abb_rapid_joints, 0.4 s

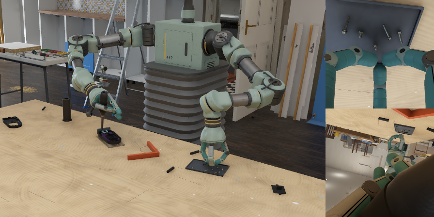R joints 83 36 -109 91 -25 28 8, 543 1 156, 11 90 -43, -95 22 23, 26, tips 0 27 135, 13 12 155, -16 8 156. L joints 44 59 -53 99 -155 110 136, 464 425 27, 5 12 -99, -76 65 4, 8, tips 0 12 133, 10 -6 133, -10 -6 132. Torso joints 351. Base. Camera 1780 1125 689, -78 -56 -29, -59 81 3
T_ROB_R: MoveAbsJ [83.3,36.2,-108.8,90.9,-24.6,27.6,8.2], vmax, fine, tool0;
T_ROB_R: g_MoveTo 25.7;
T_ROB_R: Set_thumb [0.0,27.0,134.7];
T_ROB_R: Set_index [13.1,12.3,155.0];
T_ROB_R: Set_middle [-15.5,8.3,155.7];
T_ROB_L: MoveAbsJ [44.1,59.4,-52.8,98.6,-154.7,109.6,135.8], vmax, fine, tool0;
T_ROB_L: g_MoveTo 7.6;
T_ROB_L: Set_thumb [0.0,11.7,132.8];
T_ROB_L: Set_index [10.1,-6.3,132.9];
T_ROB_L: Set_middle [-10.3,-5.6,132.5];
Set_torso [351.3];
Set_base [0.0,0.0,0.0];

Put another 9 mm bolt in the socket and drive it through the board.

T_ROB_R: MoveAbsJ [83.8,36.1,-109.3,91.0,-24.7,27.4,8.6], vmax, fine, tool0;
T_ROB_R: g_MoveTo 26.4;
T_ROB_R: Set_thumb [4.0,35.5,127.5];
T_ROB_R: Set_index [9.7,8.1,153.9];
T_ROB_R: Set_middle [-15.3,3.8,155.2];
T_ROB_L: MoveAbsJ [42.5,58.2,-52.3,96.6,-155.2,108.0,137.4], vmax, fine, tool0;
T_ROB_L: g_MoveTo 7.7;
T_ROB_L: Set_index [10.0,-6.3,132.9];
T_ROB_L: Set_middle [-10.1,-5.5,132.4];
Set_base [0.0,0.1,0.0];
